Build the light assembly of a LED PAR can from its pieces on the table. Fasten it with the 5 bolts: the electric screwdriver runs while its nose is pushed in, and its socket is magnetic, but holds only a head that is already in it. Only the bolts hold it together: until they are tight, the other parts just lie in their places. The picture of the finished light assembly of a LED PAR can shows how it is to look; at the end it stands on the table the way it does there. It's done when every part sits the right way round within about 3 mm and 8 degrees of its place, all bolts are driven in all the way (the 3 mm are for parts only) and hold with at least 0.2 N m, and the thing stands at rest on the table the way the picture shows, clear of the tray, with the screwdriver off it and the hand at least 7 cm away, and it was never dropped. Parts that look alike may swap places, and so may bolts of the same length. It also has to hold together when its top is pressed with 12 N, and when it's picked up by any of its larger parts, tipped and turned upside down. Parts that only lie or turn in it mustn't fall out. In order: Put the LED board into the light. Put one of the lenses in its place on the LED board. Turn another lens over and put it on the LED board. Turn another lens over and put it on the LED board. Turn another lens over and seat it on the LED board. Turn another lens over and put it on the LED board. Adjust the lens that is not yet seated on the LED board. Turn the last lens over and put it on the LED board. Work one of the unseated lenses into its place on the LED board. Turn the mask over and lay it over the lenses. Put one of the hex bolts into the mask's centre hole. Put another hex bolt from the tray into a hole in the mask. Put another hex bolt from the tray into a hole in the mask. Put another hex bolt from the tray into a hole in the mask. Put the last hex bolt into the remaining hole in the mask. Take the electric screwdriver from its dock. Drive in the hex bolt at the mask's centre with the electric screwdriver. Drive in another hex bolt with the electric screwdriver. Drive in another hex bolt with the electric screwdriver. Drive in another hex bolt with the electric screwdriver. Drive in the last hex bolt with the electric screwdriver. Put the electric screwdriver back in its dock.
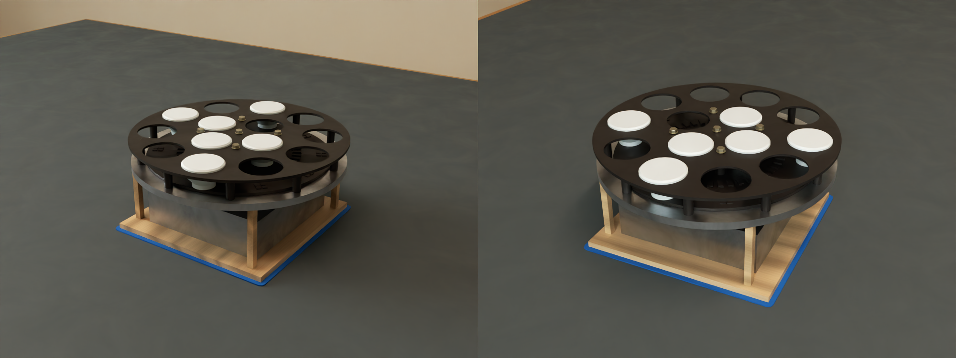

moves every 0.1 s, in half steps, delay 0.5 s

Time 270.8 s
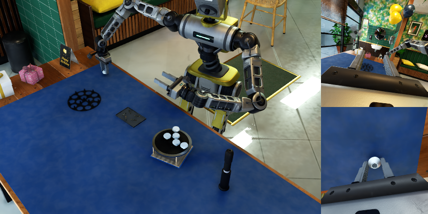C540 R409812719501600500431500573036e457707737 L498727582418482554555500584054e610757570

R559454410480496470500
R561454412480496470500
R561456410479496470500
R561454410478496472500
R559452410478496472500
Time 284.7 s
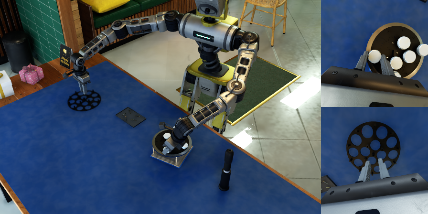C540 R388804653500600500432500573023e442725694 L508799534466591524559501581036e583734563

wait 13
L498502501
L497502503
hold
L502502500
hold
hold
hold
hold
hold
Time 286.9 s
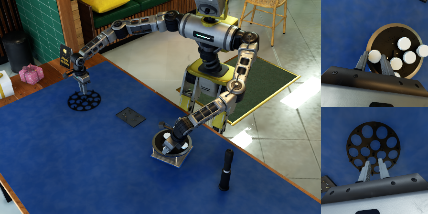C540 R388804653500600500432500573023e442725694 L507799535466591524559501581036e583734563

hold
hold
L502502500500500498515
L502502500500500498508
hold
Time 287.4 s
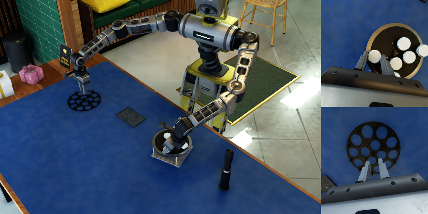C540 R388804653500600500432500573023e442725694 L507799535466591524559501581036e583734563

hold
L498498500
hold
hold
hold
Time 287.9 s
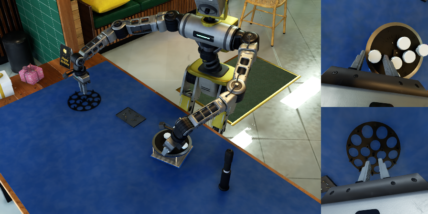C540 R388804653500600500432500573023e442725694 L508799535466591524559500581051e583734563

hold
hold
hold
hold
hold
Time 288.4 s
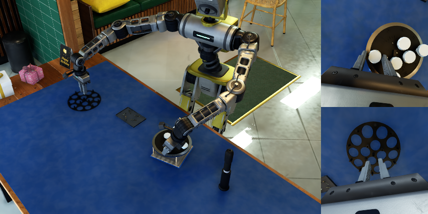C540 R388804653500600500432500573023e442725694 L508799535466591524559500581044e583734563

hold
hold
hold
hold
hold
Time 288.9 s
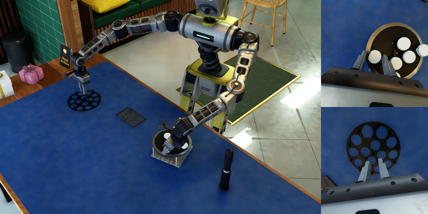C540 R388804653500600500432500573023e442725694 L507799535466591524559500581044e583734563

hold
hold
hold
hold
L500498500
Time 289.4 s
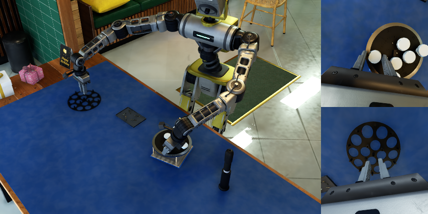C540 R388804653500600500432500573023e442725694 L507799535466591524559500581044e583734563

L500496500500500500489
hold
hold
L500500500
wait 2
L500498500
L498498500
L498498500
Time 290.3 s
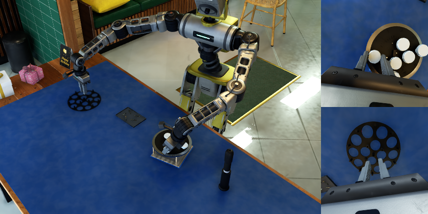C540 R388804653500600500432500573023e442725694 L507798535466591524559500581036e583733563

L498500501
L500502502
L500504502
L498502500
hold
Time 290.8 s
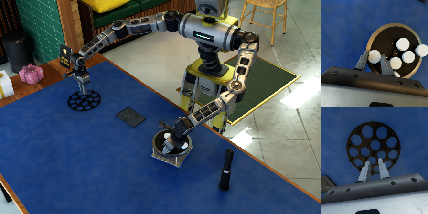C540 R388804653500600500432500573023e442725694 L507798535466591524559500581036e583733563

L500500498
hold
hold
hold
hold
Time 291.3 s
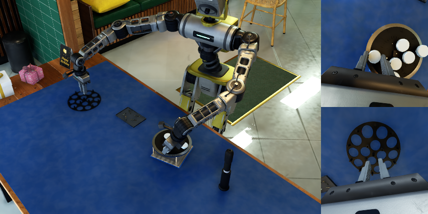C540 R388804653500600500432500573023e442725694 L507798535466591524559500581036e582733563

hold
L500502500500500500508
hold
hold
hold
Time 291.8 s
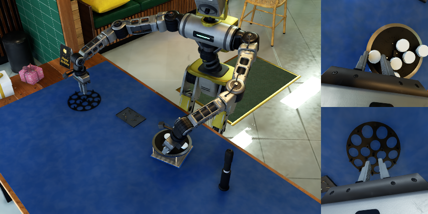C540 R388804653500600500432500573023e442725694 L507798535466591524559500581036e582733563

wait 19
L500498500
L500498500500500500489
hold
hold
hold
L500498500
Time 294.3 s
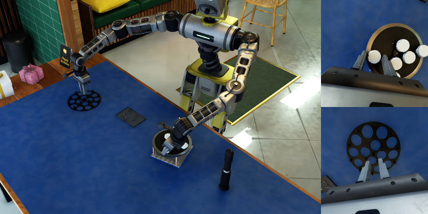C540 R388804653500600500432500573023e442725694 L507799535466591524559500581044e582733563

hold
L500498500500494500500
L500498500500482500500
L500500500500470500500
L500502500500466500500
L500502500500464500500
L499500498500466500500
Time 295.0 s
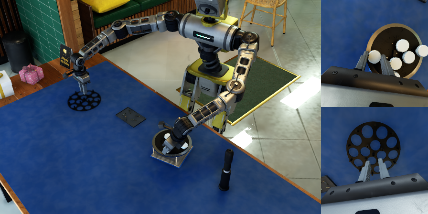C540 R388804653500600500432500573023e442725694 L507798535466591524559500581036e582733563

L498500500500472502500
L500502500500484502500
L502504500
hold
L500502500500500498500
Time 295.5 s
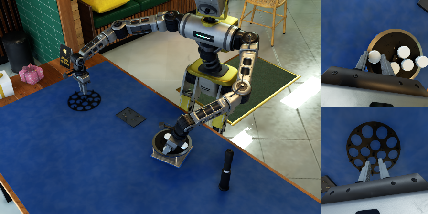C540 R388804653500600500432500573023e442725694 L507798535461591515537500593036e590733561

hold
hold
L499502498
L500502498
hold
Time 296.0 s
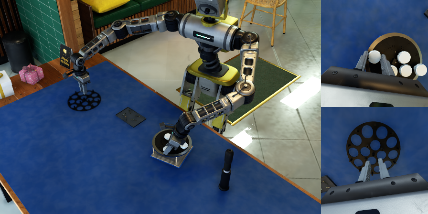C540 R388804653500600500432500573023e442725694 L507798535459591509524501597036e593734560

hold
hold
L500502500500500500514
L500502500500500500508
hold
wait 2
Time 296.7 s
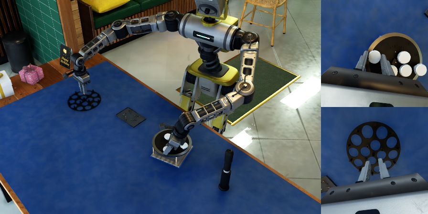C540 R388804653500600500432500573023e442725694 L507798534459591510524500597036e592733560

hold
hold
hold
hold
hold
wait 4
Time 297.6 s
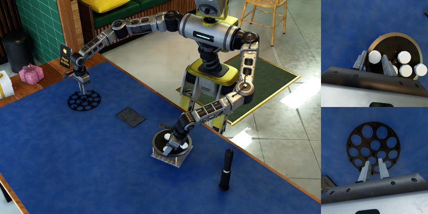C540 R388804653500600500432500573023e442725694 L507798534459591510524500597044e593734560

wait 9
L500498500
L500494500
L500486498
L500474498
L500466502
L498462510500504500500
L498464524500508500500
L501470546500514500500
L505480563500518500500
L505486573500518500500
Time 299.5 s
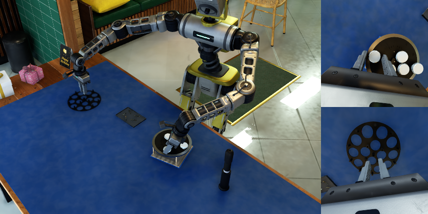C540 R388804653500600500432500573023e442725694 L507794534459591509524501597044e593732559

L503494571500516500500
L502504558502512500500
L502514542
L502520525
L501520513
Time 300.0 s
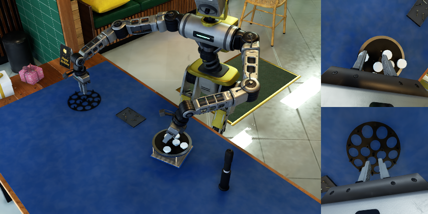C540 R388804653500600500432500573023e442725694 L507787545460591514534501594044e597729558

L499516504
L498510501
hold
hold
hold
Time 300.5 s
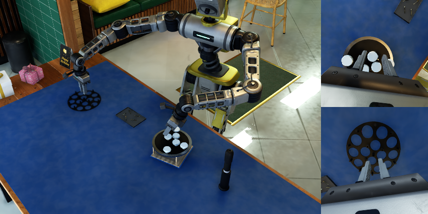C540 R388804653500600500432500573023e442725694 L508789557461591517540500591044e600730558

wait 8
L500502498
L501508496
L503516495
L506522493
L506524493
L503522497
L500518500
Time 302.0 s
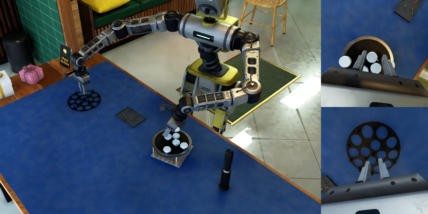C540 R388804653500600500432500573023e442725694 L507791557461591517540500591044e599731558

L500514500
L500508500
L500504502
hold
hold
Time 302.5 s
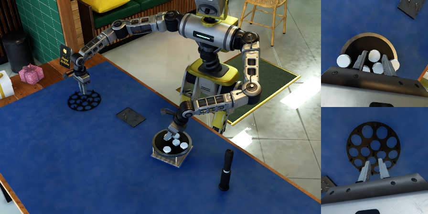C540 R388804653500600500432500573023e442725694 L508796556461591517540500591044e600733559

hold
hold
hold
hold
hold
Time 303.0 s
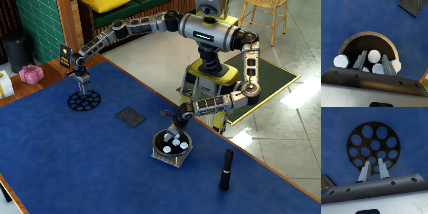C540 R388804653500600500432500573023e442725694 L508798556461591517540500591044e599734559

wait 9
L500498498
L499496496500500500489
hold
hold
hold
hold
hold
L500498500
L497496505
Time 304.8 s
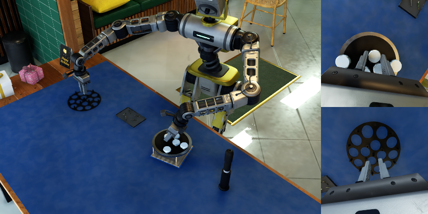C540 R388804653500600500432500573023e442725694 L508798555461591517540500591036e599734559

L496496509
L496500507
L500504502
L500504502
hold
L498500501
L498500500
L499500498
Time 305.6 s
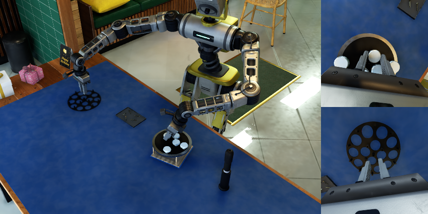C540 R388804653500600500432500573023e442725694 L507797557461591517541500591036e599734559

L500500498
hold
L502502500
hold
L500502500500500500508
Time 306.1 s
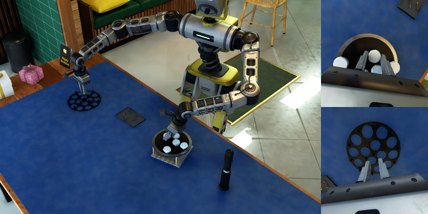C540 R388804653500600500432500573023e442725694 L507798557461591517540500591036e599734559

hold
hold
hold
hold
hold
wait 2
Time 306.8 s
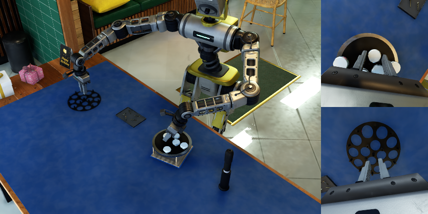C540 R388804653500600500432500573023e442725694 L507798557461591517540500591044e599734559

hold
hold
hold
hold
hold
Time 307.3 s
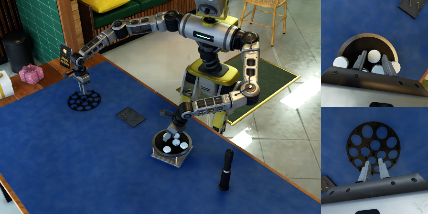C540 R388804653500600500432500573023e442725694 L507798557461591517540500591044e599734559

hold
hold
hold
hold
hold
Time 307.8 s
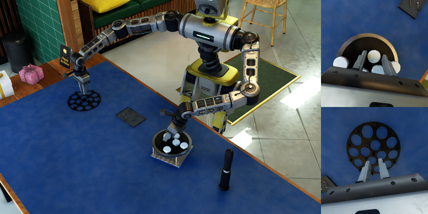C540 R388804653500600500432500573023e442725694 L507798557461591517540500591044e599734559

hold
hold
hold
hold
hold
L498498500500500500489
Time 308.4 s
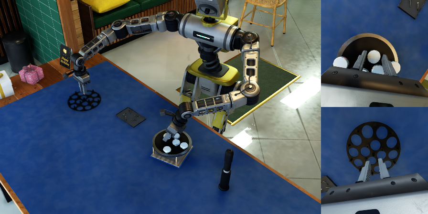C540 R388804653500600500432500573023e442725694 L507798557461591517540500591044e599734559

hold
hold
hold
hold
hold
